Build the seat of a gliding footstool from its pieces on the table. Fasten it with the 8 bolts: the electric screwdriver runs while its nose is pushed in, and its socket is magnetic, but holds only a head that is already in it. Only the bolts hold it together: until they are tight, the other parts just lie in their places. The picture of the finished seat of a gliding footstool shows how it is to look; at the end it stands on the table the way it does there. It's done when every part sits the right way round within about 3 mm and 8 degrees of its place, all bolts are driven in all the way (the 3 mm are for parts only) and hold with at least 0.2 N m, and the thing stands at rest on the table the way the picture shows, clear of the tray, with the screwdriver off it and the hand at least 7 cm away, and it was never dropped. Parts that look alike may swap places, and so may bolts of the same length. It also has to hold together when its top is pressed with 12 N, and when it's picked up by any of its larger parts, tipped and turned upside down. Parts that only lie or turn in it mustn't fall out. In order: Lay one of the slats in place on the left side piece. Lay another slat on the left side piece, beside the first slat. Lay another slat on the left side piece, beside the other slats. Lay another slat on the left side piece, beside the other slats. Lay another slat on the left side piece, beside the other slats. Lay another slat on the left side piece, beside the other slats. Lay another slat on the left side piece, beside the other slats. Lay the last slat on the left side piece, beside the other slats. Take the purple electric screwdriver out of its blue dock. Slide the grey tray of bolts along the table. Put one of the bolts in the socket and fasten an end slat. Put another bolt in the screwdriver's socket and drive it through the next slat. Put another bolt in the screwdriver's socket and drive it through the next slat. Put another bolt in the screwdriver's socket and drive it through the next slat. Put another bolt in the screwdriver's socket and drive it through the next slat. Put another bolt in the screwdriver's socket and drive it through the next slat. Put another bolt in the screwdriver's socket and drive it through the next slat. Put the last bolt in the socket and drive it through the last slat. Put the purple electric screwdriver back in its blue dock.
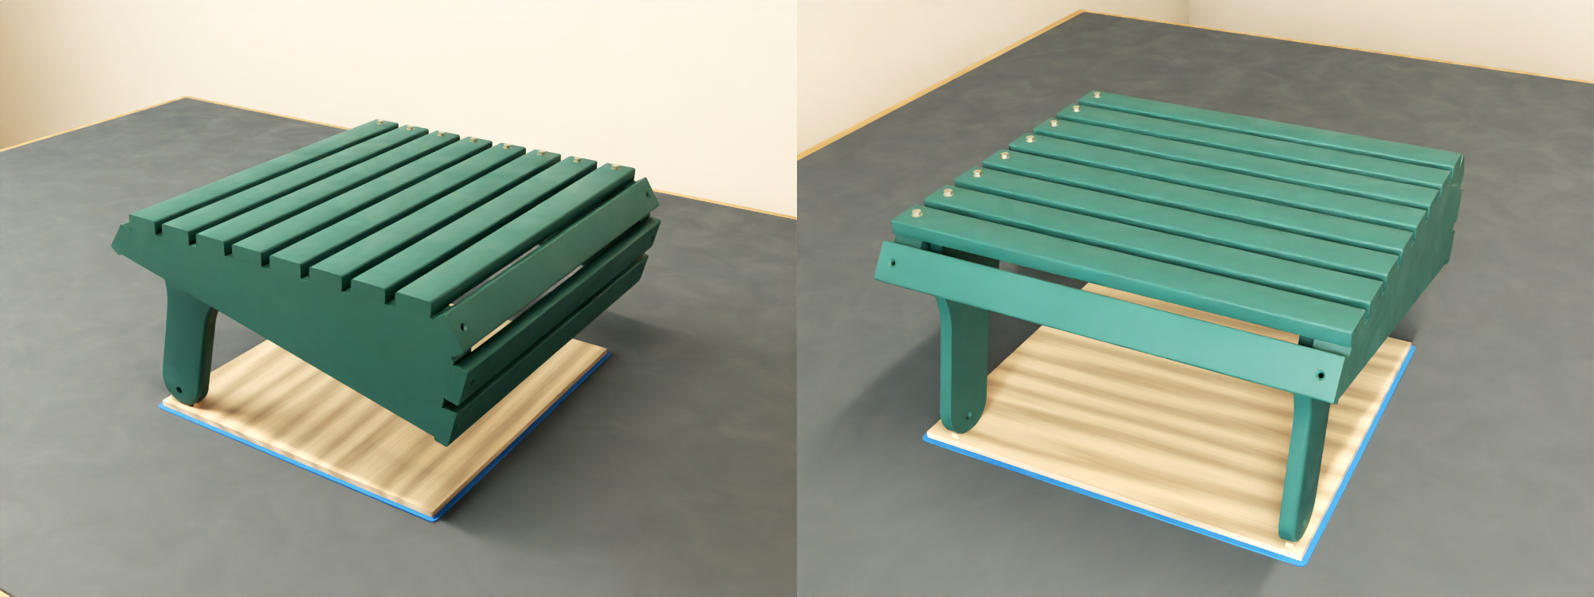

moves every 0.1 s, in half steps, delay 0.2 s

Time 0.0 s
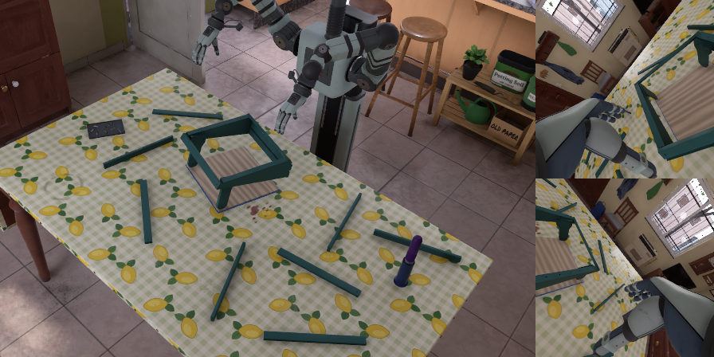C543 R467768704500600500435500424081t513490603i518589604m503589605r489590602e499722789 L541781626500600500566500575081t513510603i518411604m503411605r489410602e621714668

R503498501 L503498501
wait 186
Lr500506501
Li501500500m501500500r500528499
Li502500500r501552479
Lm502500500r502547457
Lr500526459
Lr501505475
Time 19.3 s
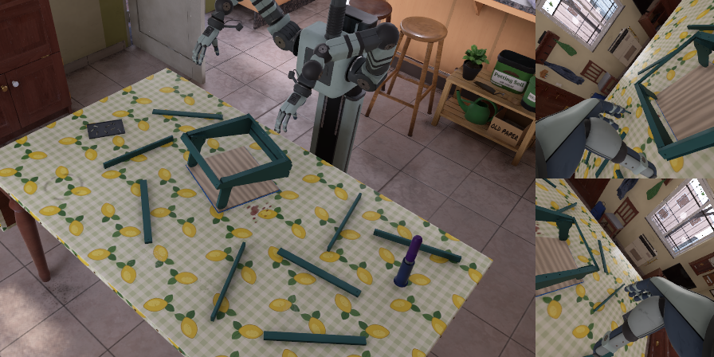C543 R467768704500600500435500424081t513490603i518589604m503589605r489590602e499722789 L541781626500600500566500575081t513510603i519411604m504411605r491441599e621714668

hold
Lr501500496
Lr500500498
hold
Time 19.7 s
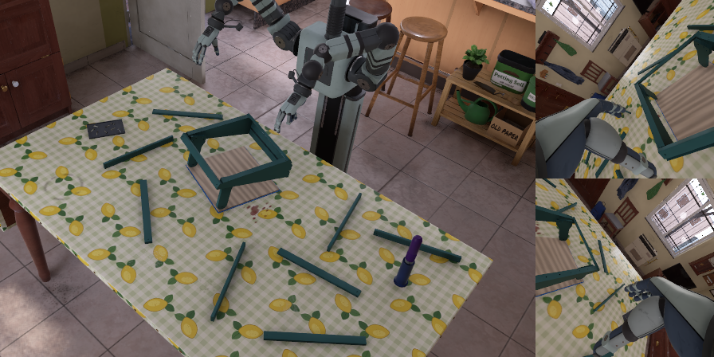C543 R467768704500600500435500424081t513490603i518589604m503589605r489590602e499722789 L541781626500600500566500575081t513511603i520411604m505411605r491466558e621714668

Rr500499500
Ri501500500m501500500r500485501
Ri502500500r501459492
Rm502500500r502448467
Rr502463457
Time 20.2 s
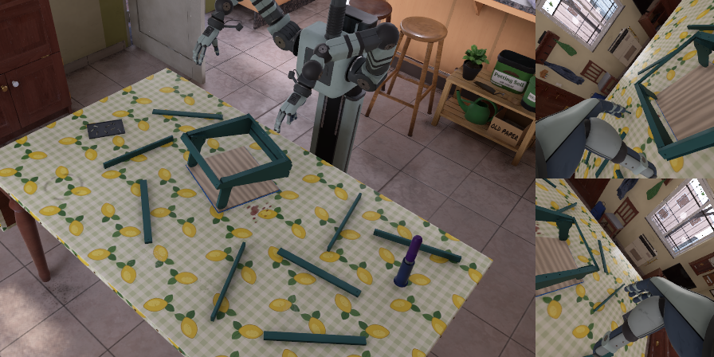C543 R467768704500600500435500424081t513490603i518589604m504589605r490580603e499722789 L541781626500600500566500575081t513511603i520411604m505411605r491466556e621714668

Rr502485466
hold
Rr500499494
Rr500500496
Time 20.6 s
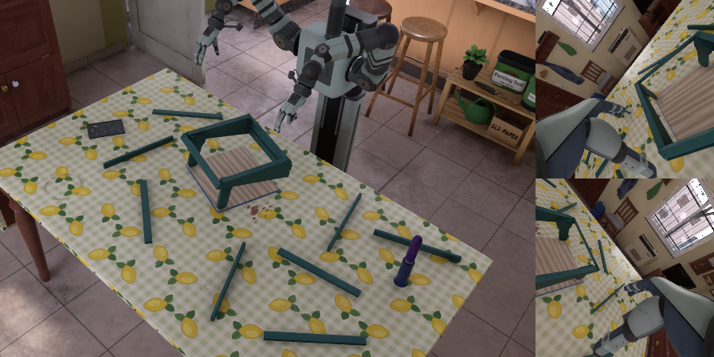C543 R467768704500600500435500424081t513490603i520589604m505589605r492534563e499722789 L541781626500600500566500575081t513511603i520411604m505411605r491466556e621714668

hold
hold
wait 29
R501494502
R501476502e499500494
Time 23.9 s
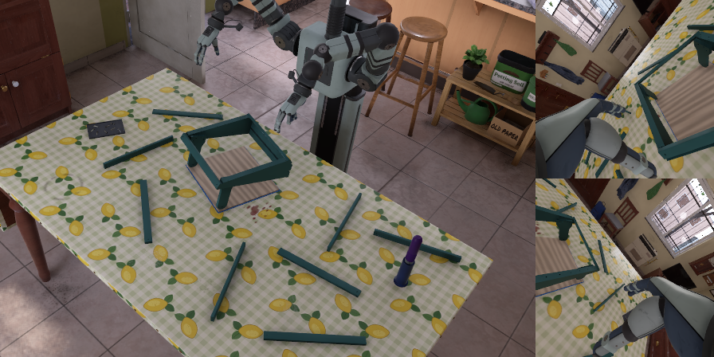C543 R467768704500600500435500424081t513489603i520589604m505589605r492534556e499722789 L541781626500600500566500575081t513511603i520411604m505411605r491466556e621714668

R497468506500494500500
R486482517500484500500e483516511
R474510528500476500500e466540525
R461548537500472500500
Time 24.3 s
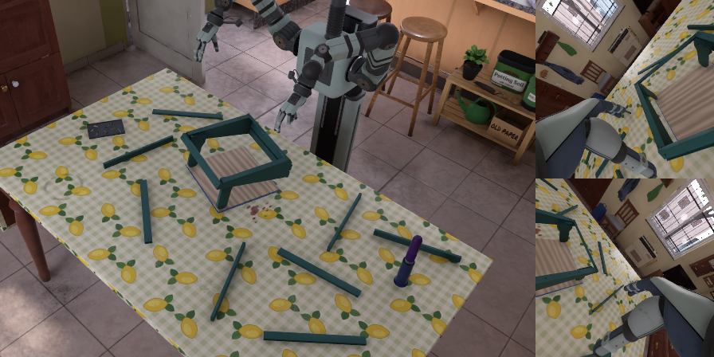C543 R466763705500600500437500422081t513489603i520589604m505589605r492534556e499722788 L541781626500600500566500575081t513511603i520411604m505411605r491466556e621714668

R455576543500472500500t500502501i500497501m500498500e450572543 L499500503
R455590543500476500500t500503501i500496501m500499500
R458594541500480500500t500512503i500492502m500494501r500500498
R463596536500480500500t500528503i499484502m500485500
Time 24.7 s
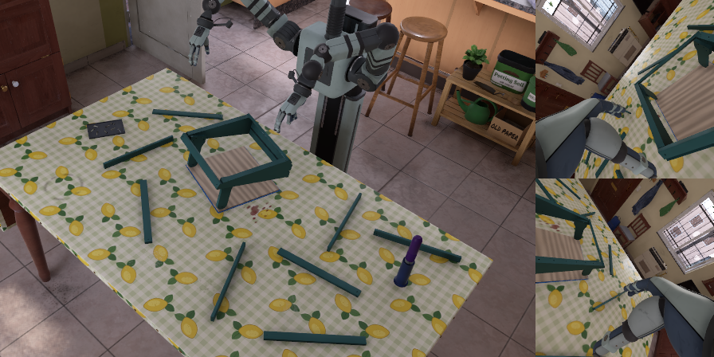C543 R458775712501600500453500412081t513490604i520587605m505589605r492534556e491732796 L541781626500600500566500575081t513511603i520411604m505411605r491466556e621714668

R466596534498480501500t501529502i499484501m500484500r500500497
R466596534498482501500t502537496i499480499m500481498
R464598535500484500500t502524494r500500498
R465600532501484502500t499492498i501497499m500494500r500500503
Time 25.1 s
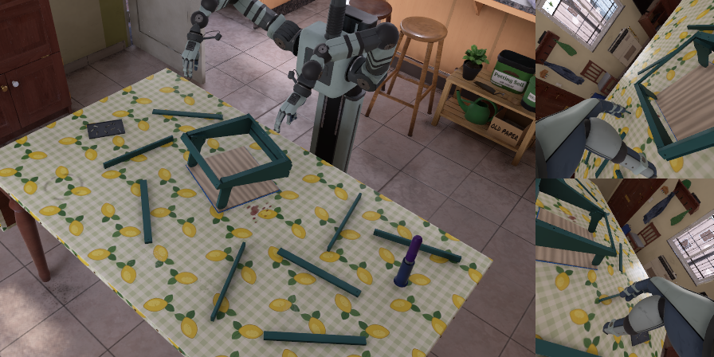C543 R449795720500600500467500406042t513517607i519570607m505573605r492534553e485747804 L541781626500600500566500575081t513511603i520411604m505411605r491466556e621714668

R470600530501482502500t498487501i501498500m500494501
R471600531500480500500t498484502i501502500m500499501
R471598531498480501500m500499500
R473596526498480501500t500493500i500505500m500504500
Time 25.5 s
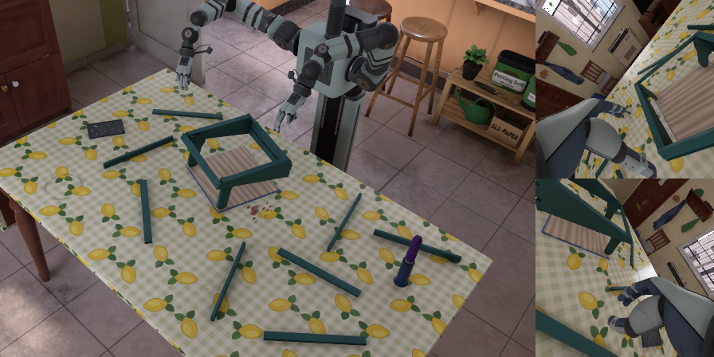C543 R442816726500600500479500402029t513521605i519562606m505562605r492534555e482757807 L541781626500600500566500575081t513511603i520411604m505411605r491466556e621714668

R478590519500482500500t500493500i500505500m500505500
R487578514500484500500e485522476
R494566510500490500500
R499552507
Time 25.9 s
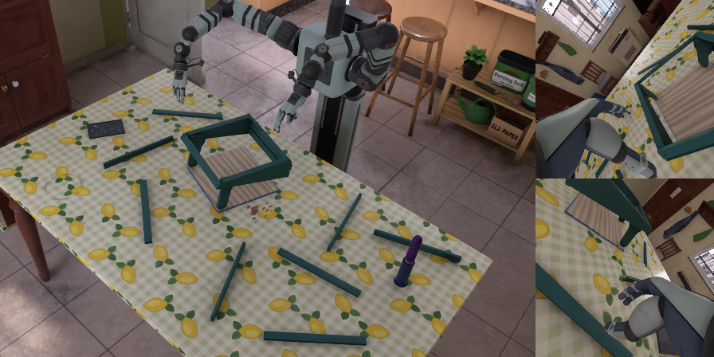C543 R436836731501600500493500400041t512513605i520566606m505566605r492534556e480763805 L541781626500600500566500575081t513511603i520411604m505411605r491466556e621714668

R500538504
R503518501499500503500
hold
hold
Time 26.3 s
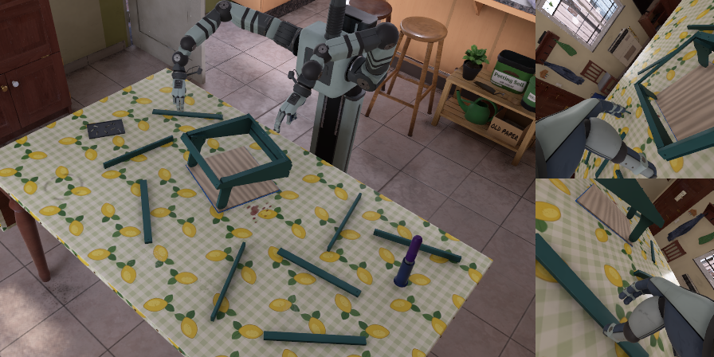C543 R435847733501600500496500400044t512511605i520567606m505567605r492534556e478767802 L541781626500600500566500575081t513511603i520411604m505411605r491466556e621714668

hold
hold
hold
hold
hold
R503498501
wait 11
R503502501
R502514504
R502524504
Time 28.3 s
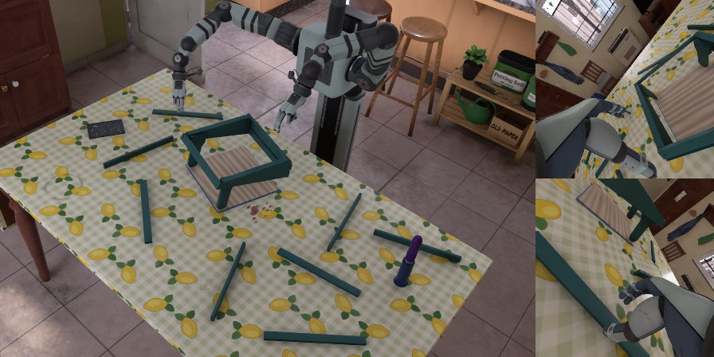C543 R435847732500600500496500400044t512511605i520567606m505567605r492534556e478767802 L541781626500600500566500575081t513511603i520411604m505411605r491466556e621714668

R500528504
R499524503500500500500
R501522502
R503518501t501503500i500499500m500499500
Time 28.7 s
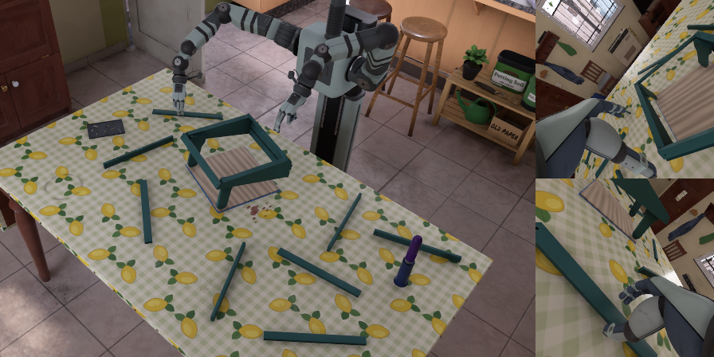C543 R435852733500600500496500400044t512511605i520567606m505567605r492534556e477768801 L541781626500600500566500575081t513511603i520411604m505411605r491466556e621714668

R503512501t501509498i500496499m500496499r500500499
R501506502500500500500t501517497i500492499m500492498r500500497
Rt500499500i501500500m500499500r499500500
R503500501m500502501r500500501
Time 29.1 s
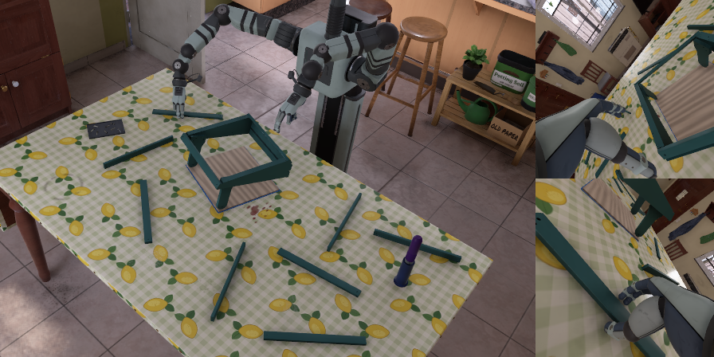C543 R435856733500600500496500400036t513516604i520565605m505565605r492534555e476770799 L541781626500600500566500575081t513511603i520411604m505411605r491466556e621714668

Rt499491501i500504500
Rt500496500i499500500m500499500
Rt500497500i500498500
Rt500503500i500497500m500497500
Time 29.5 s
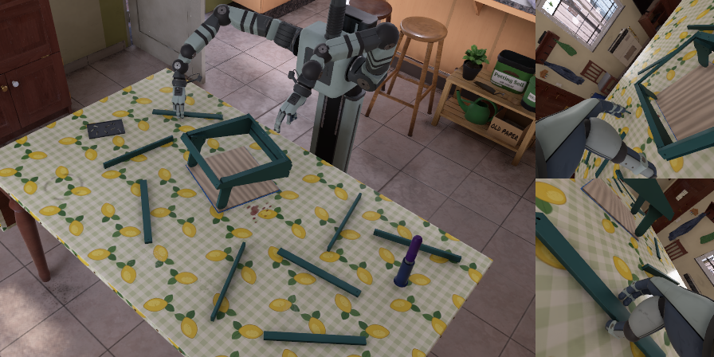C543 R435856733500600500496500400037t513516604i520566605m505565605r492534555e476770799 L541781626500600500566500575081t513511603i520411604m505411605r491466556e621714668

Rt500504500i500495500m500495500
hold
Rt500504500i500495500m500495500
R503500501t500504500i500495500m500495500
Rt500504500i500495500m500501500
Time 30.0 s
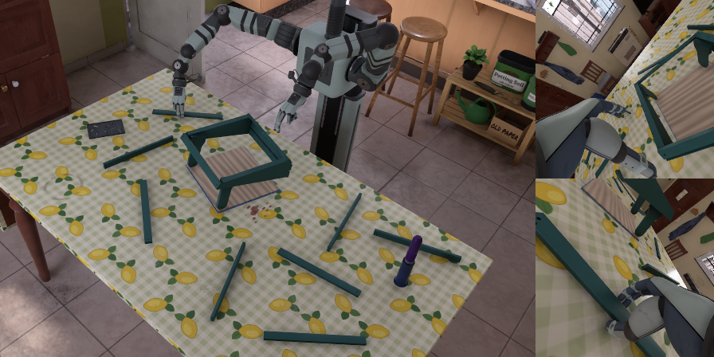C543 R435856733501600500496500400032t513517604i520562605m505560605r492534555e476770799 L541781626500600500566500575081t513511603i520411604m505411605r491466556e621714668

Rt500504500i500495500m500501500
R505500502t500505500i500494500
Rt500505500i500499500
R504500503t500504499i500497499m500498499
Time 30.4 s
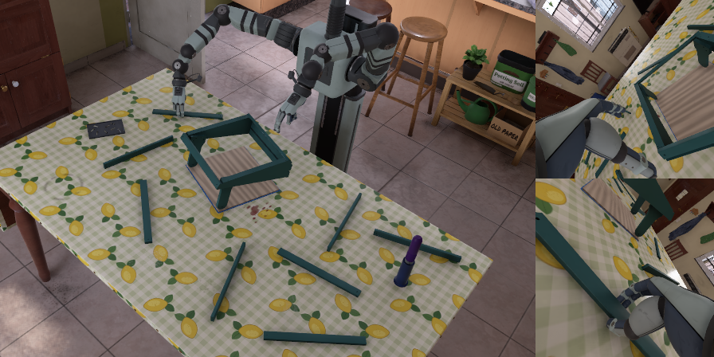C543 R434856733500600500496500400026t513520605i520557606m505559605r492534555e476770799 L541781626500600500566500575081t513511603i520411604m505411605r491466556e621714668

Rt501513496i499493497m500494498r500500498
Rt502521493i498487496m499490497
Rt503523492i498486496m499490497r500500497
Ri498486496
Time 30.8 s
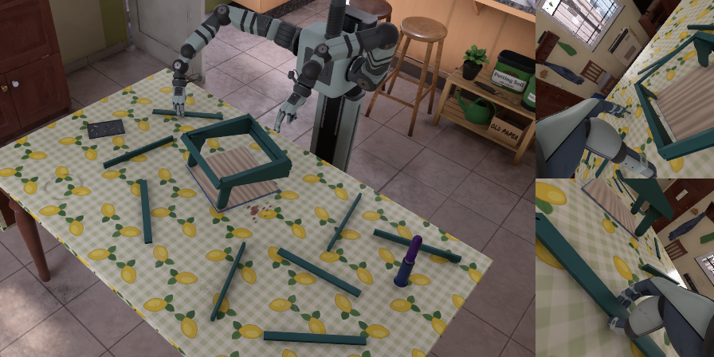C543 R435856733501600500496500400022t513522604i520556605m506557604r492534554e476770799 L541781626500600500566500575081t513511603i520411604m505411605r491466556e621714668

Rr500500498
Rr500500498
Rr500500498
Rm500490496r500500498
Rr500500498
Rr500501498
hold
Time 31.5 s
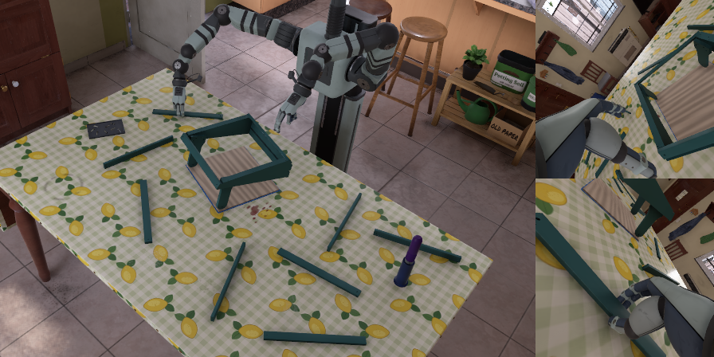C543 R435856733501600500496500400021t512523604i520556605m505556605r492534549e476770799 L541781626500600500566500575081t513511603i520411604m505411605r491466556e621714668

Rr500501499
hold
Rr500501499
hold
hold
Rt502522492
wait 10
Ri499486495
hold
hold
Ri498486496
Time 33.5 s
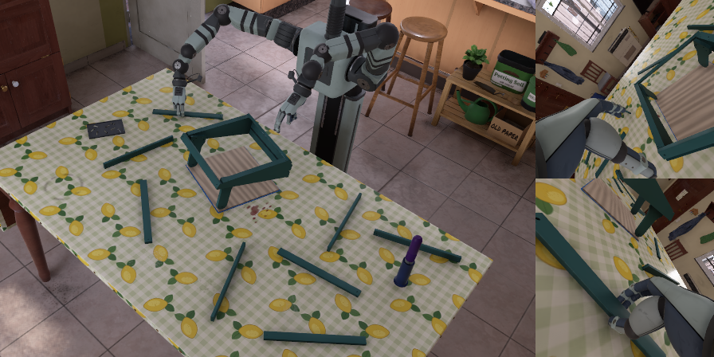C543 R435856733501600500496500400021t512523604i520556605m505556604r492536547e476770799 L541781626500600500566500575081t513511603i520411604m505411605r491466556e621714668

R503490501t502521493m500491497 L504490500t500497501i500503501m500503500
R503474501t502520494i498487497 L504474500t500496501i500504501m500502500
R504450498t502519494i498487496 L504454498505504504500t500491503i500507502m500505501r500500498
R504428498m499492497 L504438495513508507500t500483503i500511502m500509501
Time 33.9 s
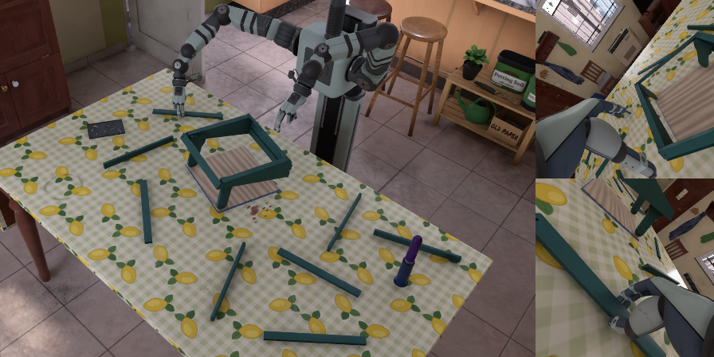C543 R435855734501600500496500400021t512523604i520556606m506556605r492536547e477770799 L541780626500600500566500575081t513509604i520413605m505412605r491466556e622714668

R508420493496498493500i498488496 L502430492520512512500r500500497
R514424483489494479500 L497426486526514515500t500484502i500509501m500508500
R520430473486492469500t503519494 L491426484528516519500t500492500i500505499r500500498
R523436467484492466500 L487426484528514523500t500491499i500505499m500505499r500500498
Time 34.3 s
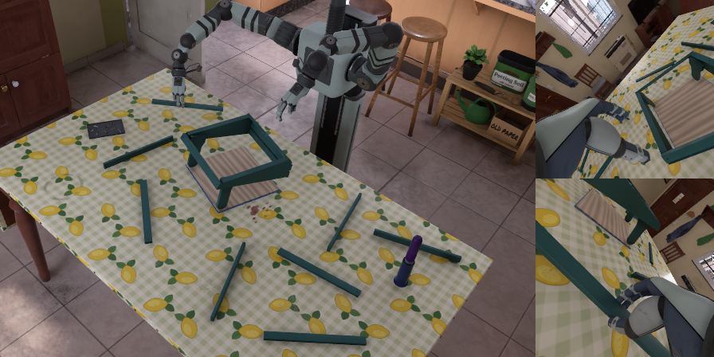C543 R436841733504600498497498400021t512522604i520555606m505556604r492536547e478766803 L541767625494599510571497571059t513493607i520424607m505421606r491466553e625713668

R529436462484494466500 L487428489528510526500t500497499i500502499m500502499r500500498
R536432458484494466500 L486430491526508527500t500494498i500504499m500505499r500500498
R541430450484494466500 L486434494523506531500t501494497i500506499m500506499r500500498
R544430442483494464500 L484440495521504534500t500503498i500504499m500508500r500500505
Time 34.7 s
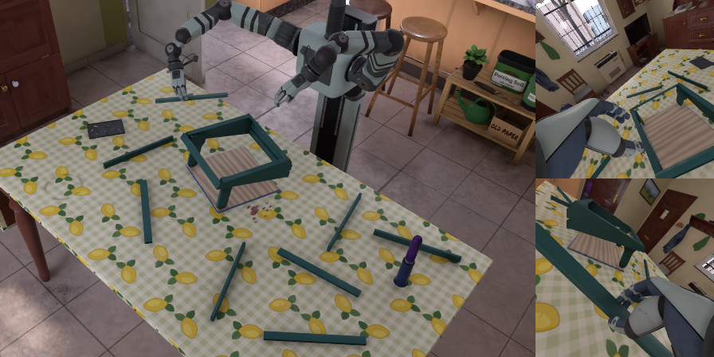C543 R441828725528595487500487401021t512522604i520555606m505556604r492536547e477763799 L537751623481593531577495563044t513484606i520430606m505426605r492466551e626717663

R547430436484496466500 L478448498519502535500t500510499i500499500m500502500r500500505
R549432431484498466500 L477456503517502536500t499512500i500495500m500498500
R551432430485498467500 L477462508513500536500m500497500r500500502
R549432431483498468500 L477466512511498537500
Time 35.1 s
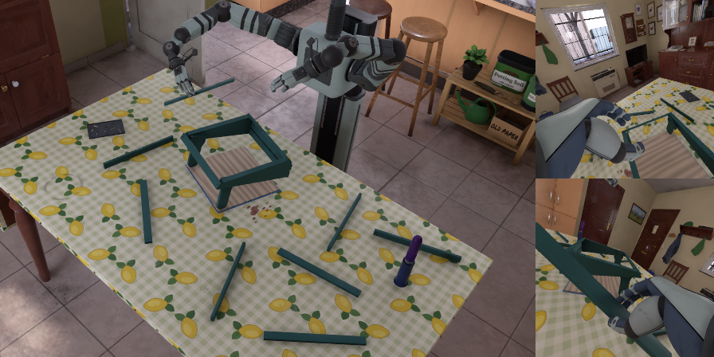C543 R451813712551583478499475403021t512522604i520555606m505556604r492536547e476764795 L531739622461580545579504561042t513487604i520433605m505432605r492466554e628722657

R550430432484500470500 L476472515507498539500t500501500
R550434432486500469500 L477478517506498540500
R551436430484500470500 L478486519503496539500
R550438428484502470500 L478490519503496539500
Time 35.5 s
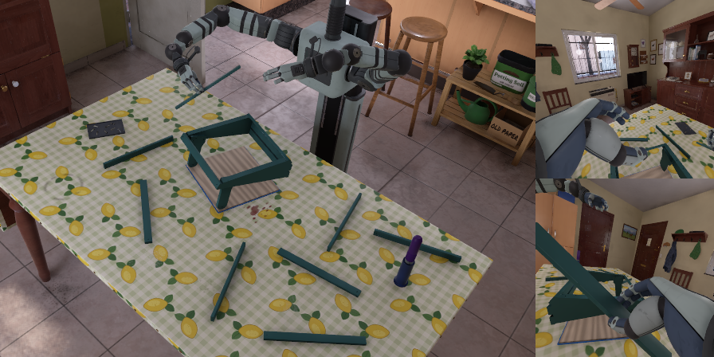C543 R461799697569566471493466406021t512522604i520555606m505556604r492536547e475767791 L525732625441564550575521562050t512492604i520429605m505430605r492466556e633729650

R548436429484502470500t503519494e492534464 L478494519500498538500
R548438429484502470500 L482498517498498535500
R546440430484502470500 L483502516498498530500
R548436429484502470500 L482504517497498529500
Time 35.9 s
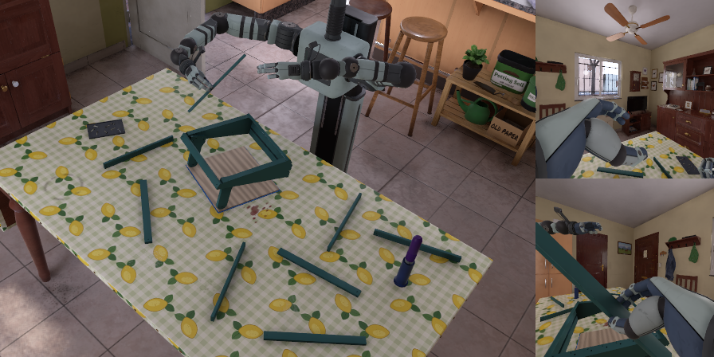C543 R471785681581547464485458411021t512522604i520555606m505556604r492536547e473772785 L520730629425545549566540564050t512492604i520429605m505430605r492466556e637737645

R551434430484504470500 L478506519497500520500
R551434430483504468500 L474508519499500510500
R549436431481506469500 L476508515
R546438430480506467500
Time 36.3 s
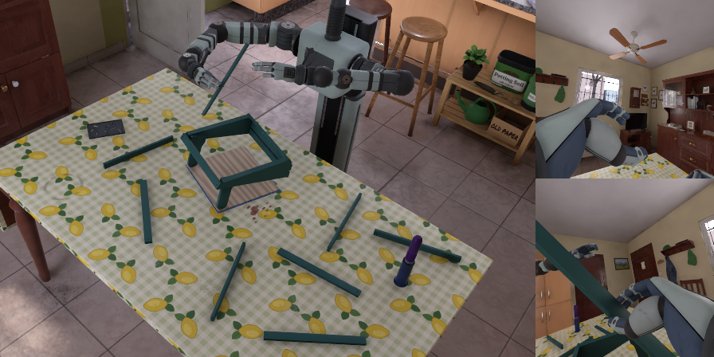C543 R480773668587527459475453415021t512522604i520555606m505556604r492536547e472778775 L515730631418533548558551564050t512492604i520429605m505430605r492466556e637742642

R549440431480506467500e513536427
R549444431478506468500
R546450437479508470500 L504498503
R539456445480508472500
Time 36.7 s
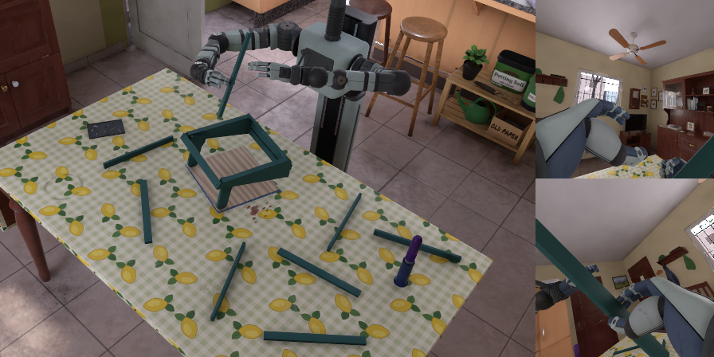C543 R491758651589497454459449424021t512522604i520555606m505556604r492536547e474783762 L512731633418532547557552564050t512492604i520429605m505430605r492466556e634742641

R533462452482506475500
R530464459484504479500
R525466466488504486500t504519494
R521470471493504490500
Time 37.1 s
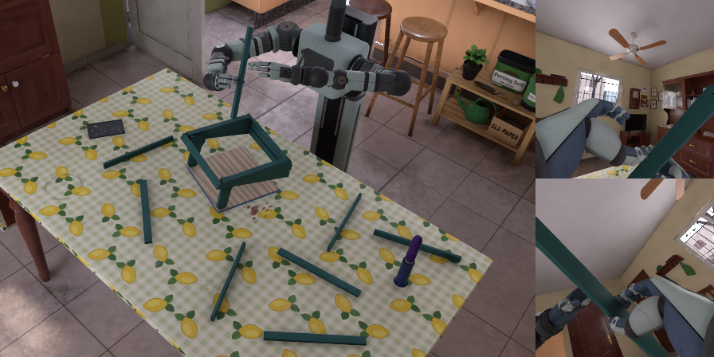C543 R498749639584474452446449433021t512522604i520555606m505556604r492536547e479789748 L512731633418532547557552564050t512492604i520429605m505430605r492466556e634743642

R513478482
R506490494t503519494m500493498
R501496502
hold
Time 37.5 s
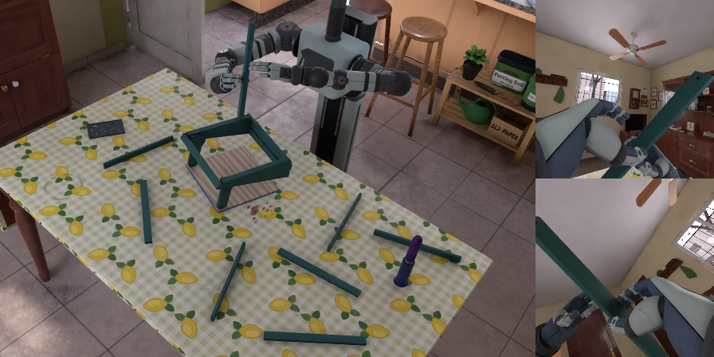C543 R502743633581467452442449437021t513522604i520555606m505556604r492536547e483790740 L512731633418532548557552564050t512492604i520429605m505430605r492466556e634743642

hold
hold
hold
Rm499493497
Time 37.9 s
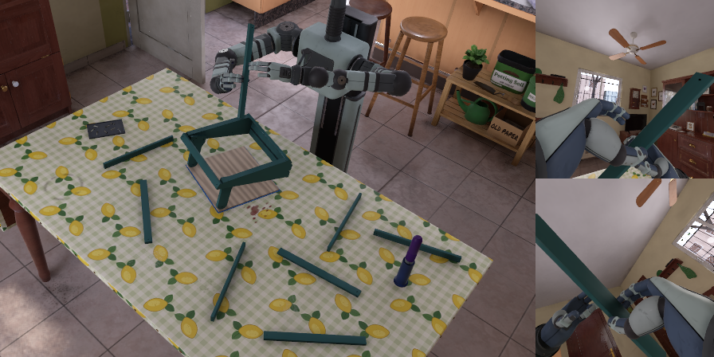C543 R502743633581467452442449437021t513522604i520555606m506556605r492536547e483789739 L512731633418532548557552564050t512492604i520429605m505430605r492466556e634743642

hold
hold
hold
hold
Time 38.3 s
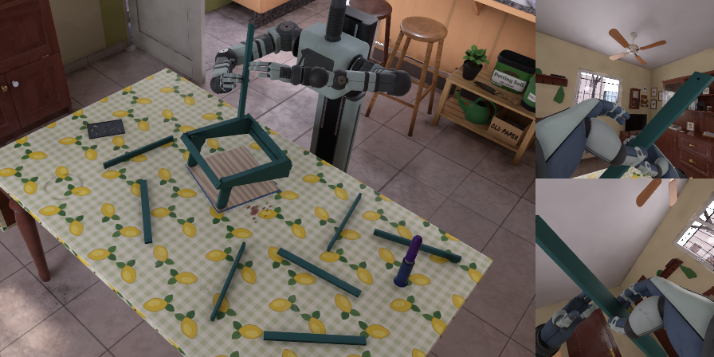C543 R502743633581467452442449437021t513522604i520555605m505556604r492536547e483789739 L512731633418532547557552564050t512492604i520429605m505430605r492466556e634743642

hold
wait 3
L498500505
L491504512498502501500
L483508518499504503500
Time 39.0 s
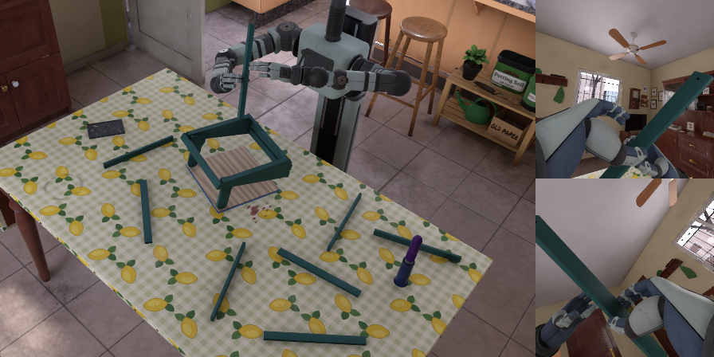C543 R502743633581467452442449437021t513522604i520555605m505556604r492536547e483789739 L512731633418532547557552564050t512492604i520429605m505430605r492466556e634743642

L479508520
L481508519499502503500t500499500i500501500
L482506517t500493500i500503500m500503500r500500499
L483506514t501488499i500506500m500505500r500500497
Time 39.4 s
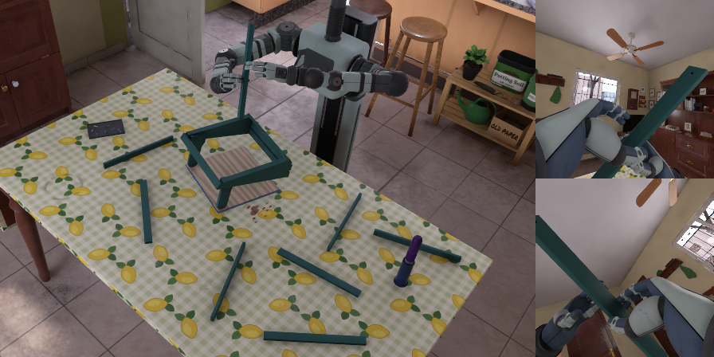C543 R501743633581467452442449437021t513522604i520555605m505556604r492536547e483789739 L509733636418531549557553563050t512492604i520429605m505430605r492466556e632743641

L485502510t501483498i500508500m500508499
L491502509t501484497i500509499m500509498r500500497
Lt499505501i501500500m500500501r500500502
Rt502519494 Lt499511501i500497500
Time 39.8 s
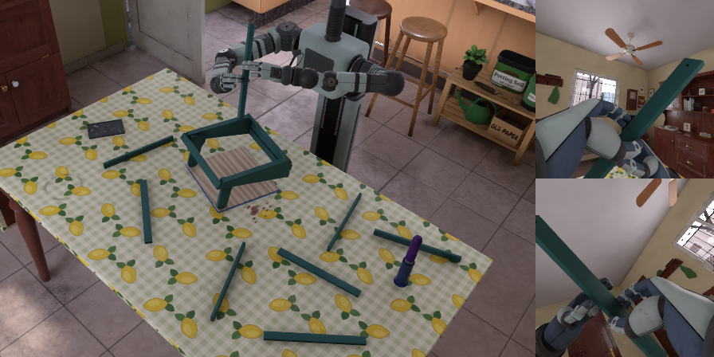C543 R502743633581467452442449437021t513522604i520555606m505556604r492536547e483789739 L505734638418531549557553562030t513478603i520436605m505436604r492466553e628743641

Lt499508501i500499500m500499501
Lt500499500
Lt501490499i500504500m500504499r500500499
Lt501485497i500506499m500506498r500500497
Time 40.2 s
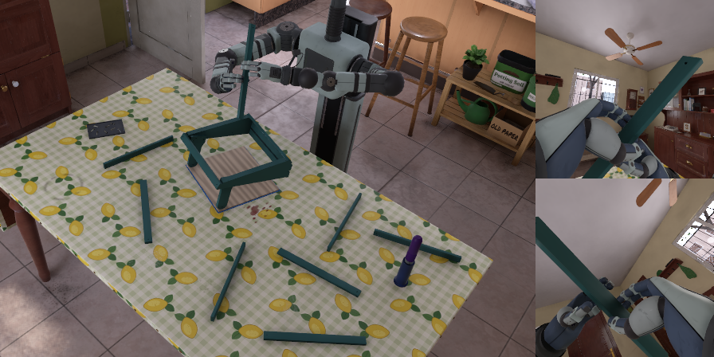C543 R502743633581467452442449437021t512522604i520555605m505556604r492536547e483789739 L505734638418531549557553562037t512485604i520436605m505436605r492466555e628743641

Lt501485497i499507499m500506498
Lm500505499r500500498
Lt501489497i499506499m500505499r500500498
Lr500500498
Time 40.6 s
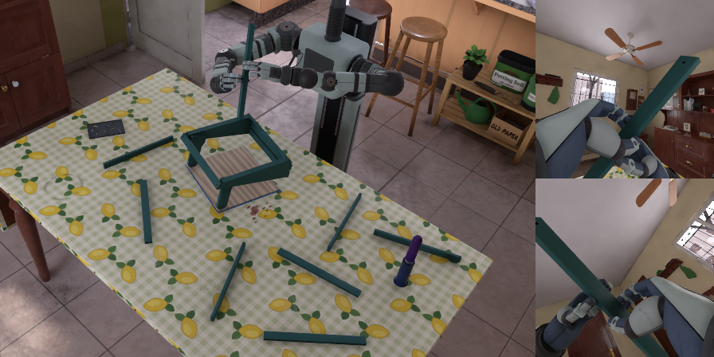C543 R501743633581467452442449437021t513522604i520555605m505556604r492536547e483789739 L505735638418531549557553562022t513475603i520440605m505440604r492466552e628743641

Lt501487497i500508499m500507499r500500498
Lr500500498
Lt501487496r500499498
Lt501486496m499507498r500499498
hold
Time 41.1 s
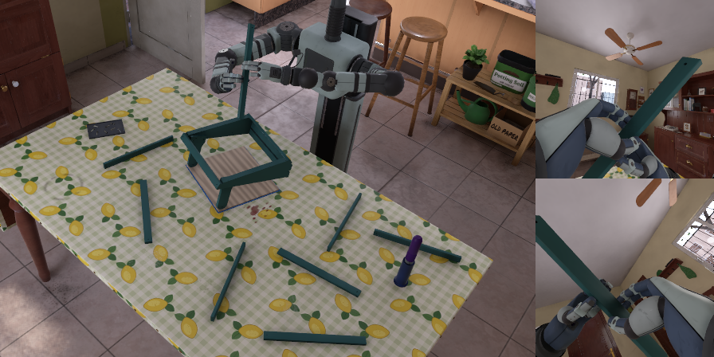C543 R502743633581467452442449437021t513522604i520555605m505556604r492536547e483789739 L505734638418531549557553562022t513476604i520441605m506442605r492466549e628743641

Lr500499499
Lr500499499
Lr500499499
Lr500499499
Rt502513496i499492497m500495498
Rt500504499i500498499m500499499
Rt500499500i500501500m500501500
hold
Ri500501500m500501500
Rt500499500i500501500m500501500
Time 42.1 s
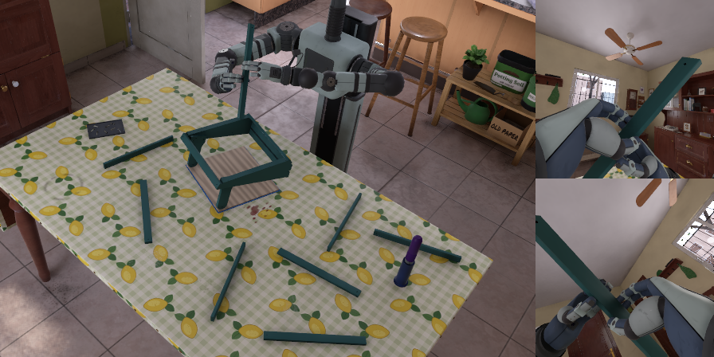C543 R501743633581467452442449437024t512520604i520556605m505557604r492536547e483789739 L505734638418531549557553562022t513476604i520441605m505442605r491464547e628743641

Rt500497500i500503500m500503500
Rt500493500i500508500m500507501r500499503
Rt500493500i500508500m500508501r500499504
Rm500505500r500499505
Rt500498500m500502500r500499505
